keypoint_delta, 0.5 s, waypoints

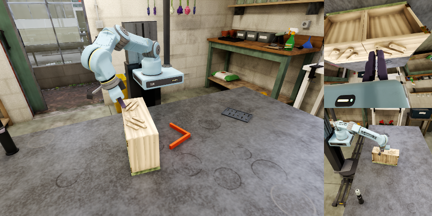R -167 315 620, 30 95 12, -38 0 93, 6. Base. Camera 521, -1 48 88, 100 2 0

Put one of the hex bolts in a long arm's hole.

R500506501499500505503500496
